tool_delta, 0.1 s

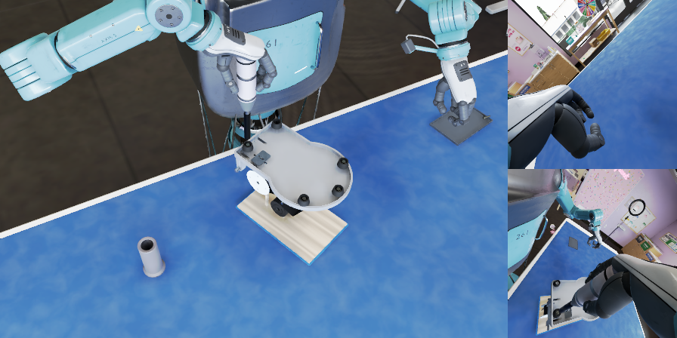R -14 613 694, 4 100 4, 99 -5 10, 27, tips 7 28 123, 25 68 125, 6 71 125. L 429 792 783, 1 100 -1, -42 1 91, 5, tips 18 -32 106, 18 -61 108, 7 -43 74. Base. Camera 980, 0 78 63, 100 0 0

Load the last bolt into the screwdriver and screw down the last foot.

R500500499500500500485t503517495i498493498m500491497 L446499508502500499501t500500500i500499500m500500499 B500500500
